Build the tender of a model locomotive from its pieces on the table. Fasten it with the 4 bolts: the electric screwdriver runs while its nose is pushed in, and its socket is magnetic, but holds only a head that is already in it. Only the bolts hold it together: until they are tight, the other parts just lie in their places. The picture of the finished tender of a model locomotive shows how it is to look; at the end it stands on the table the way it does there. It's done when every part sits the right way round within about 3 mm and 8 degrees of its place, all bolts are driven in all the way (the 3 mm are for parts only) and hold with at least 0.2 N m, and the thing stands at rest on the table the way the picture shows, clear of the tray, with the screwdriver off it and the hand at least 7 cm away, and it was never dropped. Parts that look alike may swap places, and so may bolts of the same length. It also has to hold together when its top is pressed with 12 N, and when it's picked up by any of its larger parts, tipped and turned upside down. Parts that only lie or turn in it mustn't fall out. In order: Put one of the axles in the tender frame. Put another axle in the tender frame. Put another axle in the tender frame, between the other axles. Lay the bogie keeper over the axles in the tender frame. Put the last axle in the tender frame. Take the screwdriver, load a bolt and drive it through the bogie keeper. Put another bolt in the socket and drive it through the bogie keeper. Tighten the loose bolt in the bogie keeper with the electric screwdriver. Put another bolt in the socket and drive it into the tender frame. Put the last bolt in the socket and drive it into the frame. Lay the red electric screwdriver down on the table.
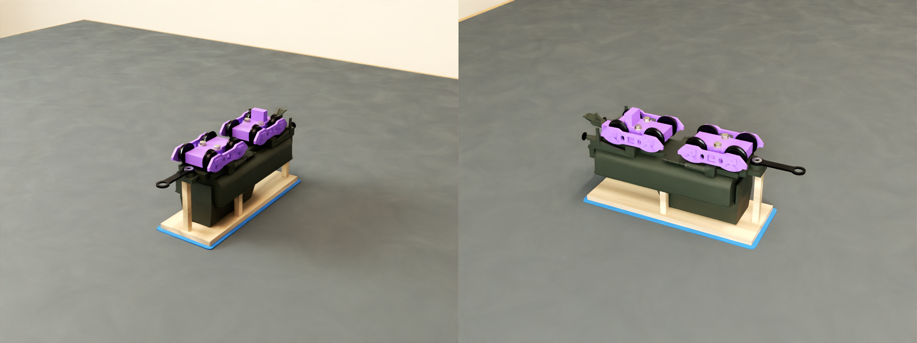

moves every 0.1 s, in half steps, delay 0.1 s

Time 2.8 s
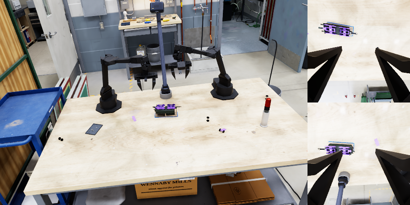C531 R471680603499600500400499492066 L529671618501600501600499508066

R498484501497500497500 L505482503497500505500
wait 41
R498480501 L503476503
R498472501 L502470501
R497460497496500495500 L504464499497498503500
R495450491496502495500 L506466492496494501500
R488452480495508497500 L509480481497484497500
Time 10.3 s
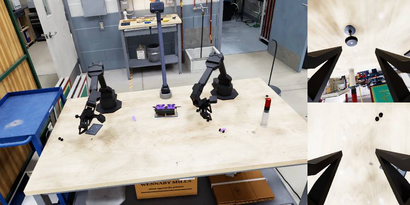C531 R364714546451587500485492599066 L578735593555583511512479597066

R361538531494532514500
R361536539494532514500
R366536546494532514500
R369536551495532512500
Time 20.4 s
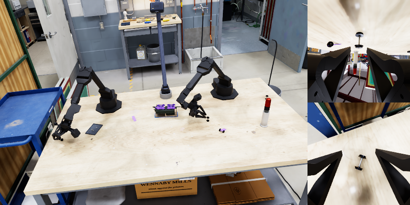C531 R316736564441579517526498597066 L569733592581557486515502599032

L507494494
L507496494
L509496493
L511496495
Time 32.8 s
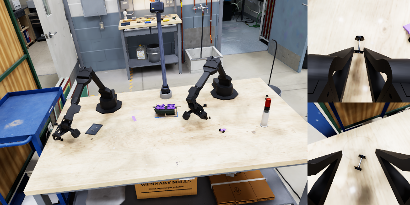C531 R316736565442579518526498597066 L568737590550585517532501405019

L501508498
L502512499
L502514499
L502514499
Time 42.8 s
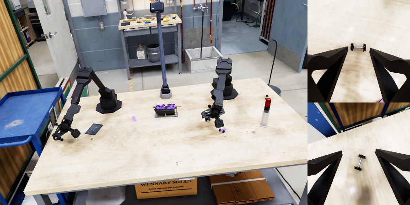C531 R316737565442579518526497597066 L572736588483583553595500530043

L492486502
hold
L494482500
hold
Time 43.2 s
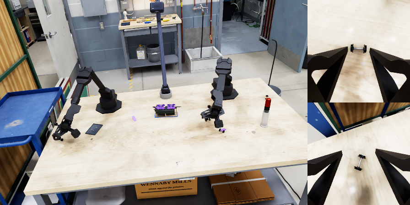C531 R316737565442579518526497597066 L571738589483583553595500530043

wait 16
L493480498
L491482498
L492484500
hold
hold
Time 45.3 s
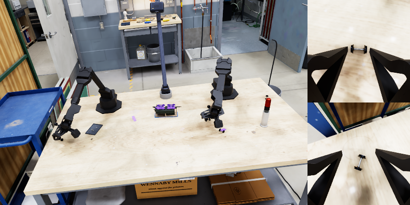C531 R316737565442579518526497597066 L571738590483583553595500530043

hold
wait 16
L498476492
L500476492492500502494
hold
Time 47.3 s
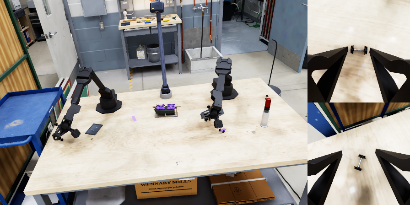C531 R316737565442579518526497597066 L571738590483583553595500530041

L500476492492500502494
L500476492494500502494
L500476492494500502494
L500476492494500502494
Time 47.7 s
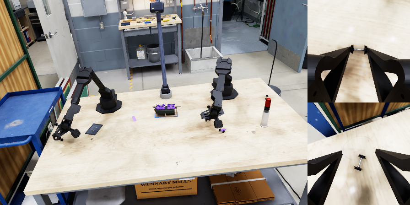C531 R316737565442579518526497597066 L571738590483583553595500530032

hold
L498476492493500504494
hold
hold
hold
L498476492494498502500
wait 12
L498474492
L497466490
L495454489
L494440485
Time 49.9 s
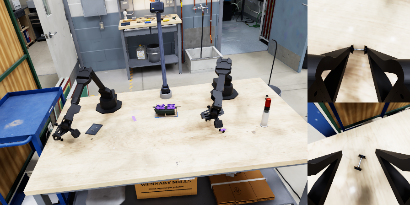C531 R316737565442579518526497597066 L571738590484583553595499530032

L493428483
L494422485491500505500
L494420485
L494428487
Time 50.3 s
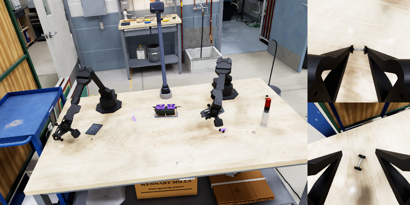C531 R316737565442579518526497597066 L571733589484582555595499530032

hold
L497450488
hold
hold
hold
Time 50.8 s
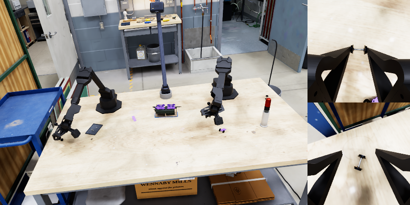C531 R316737565442579518526497597066 L571731589484582554595499530032

hold
hold
hold
hold
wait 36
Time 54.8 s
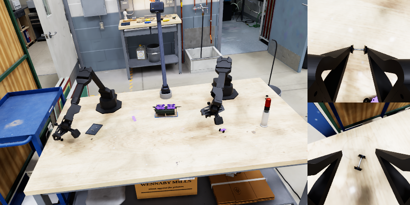C531 R316737565442579518526497597066 L571730589484583554595499530032

hold
hold
hold
hold
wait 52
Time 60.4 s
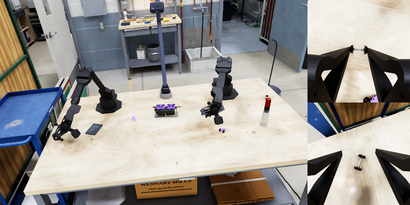C531 R316737565442579518526497597066 L571730589484583554595500530032

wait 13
R496472493494500502500
R493454491490500503500
R496440495493492498500
R500428500495482491494
R505420505498466480500
R513424509501450468492
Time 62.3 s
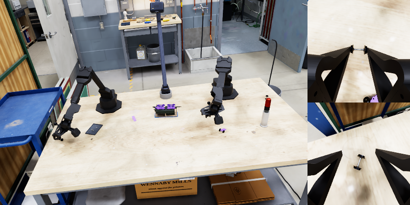C531 R317735565443581517522495597062 L571730589484583554595500530032

R517434508500430463500
R519444503495416460495
R520454498488406466500
R519462493482402472495
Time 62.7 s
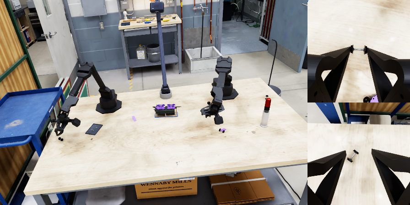C531 R320730567458591505485488598049 L571730589484583554595500530032

R511468488477406484500
R504476486472414496500
R496486487473434501500
R491498490476452505500
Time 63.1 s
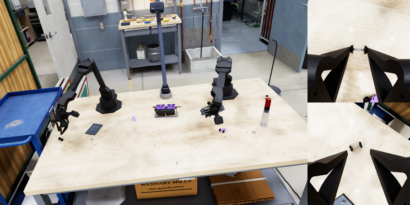C531 R323731566476595482435498576044 L571730589484583554595500530032

R490504493483472505500
R490508494489486505500
R492506494495494504500
hold
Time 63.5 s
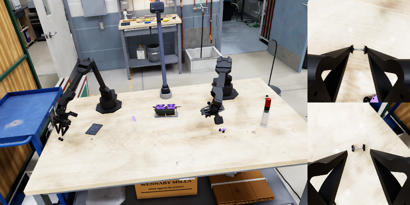C531 R322733565481593469420503560044 L571730589484583554595500530032

hold
R498498499498500501500
hold
hold
hold
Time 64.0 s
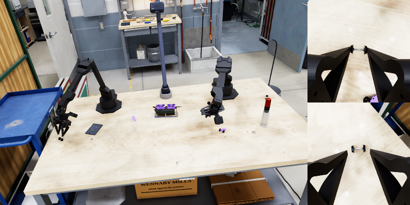C531 R322734565481593469419503559044 L571730589484583554595500530032

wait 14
R495496495
R494498493
R493500490
R492500486
R489500482
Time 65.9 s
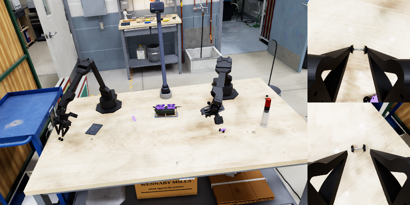C531 R322735565481593470419503559044 L571730589484583553595500530032

R488498480
R488498480
R489498482
R491498482
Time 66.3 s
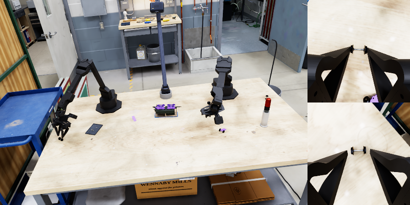C531 R321737564481593470420503559044 L571730589484583553595500530032

R491500484
hold
R492496488
hold
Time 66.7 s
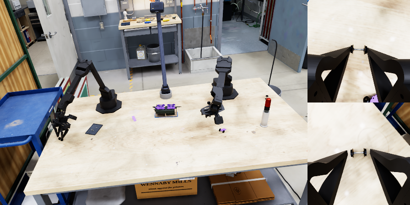C531 R321738563481593470420503559044 L571730589484583553595500530032

hold
hold
hold
hold
hold
hold
R495490489
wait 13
R495488491
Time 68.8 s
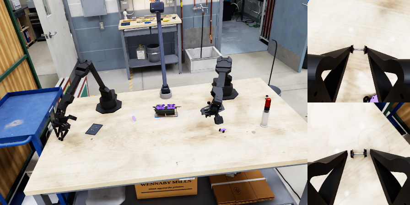C531 R320739563481593470420503559044 L571730589484583553595500530032

R498488494
R501486498
R504484499
R504482499
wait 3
